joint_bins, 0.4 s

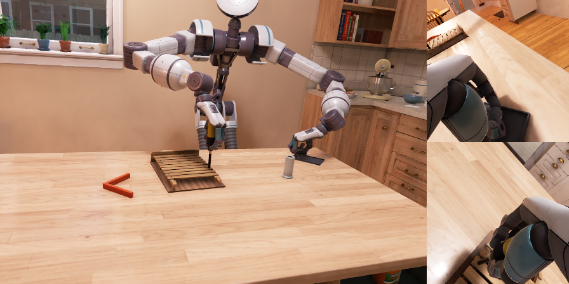R joints 94 54 -84 90 66 -54 21, 809 -309 139, -9 -9 -99, 94 33 -11, 21, tips 22 39 152, 34 79 154, 9 81 154. L joints 78 51 -80 85 117 -65 -76, 622 216 14, -18 -8 -98, 11 99 -10, 0, tips 24 -50 133, 28 -66 135, 9 -55 80. Torso joints 489. Base. Camera 2050 -702 539, -91 30 -29, 29 96 8

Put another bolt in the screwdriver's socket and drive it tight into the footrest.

128 128 128 128 128 128 128 13 128 128 128 128 128 128 128 128 128 128 128 128 128 128 128 128 0 128 128 128 128 128 128 128 128 128 128 128 128 128
